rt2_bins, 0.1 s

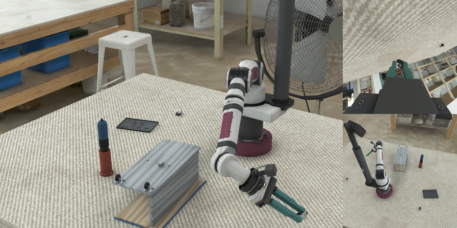R 397 379 83, -40 70 -59, -90 -18 39, 19. Camera 1475 824 887, -71 -57 -41, -61 79 -3

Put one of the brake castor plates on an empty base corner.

0 130 111 134 115 142 116 255
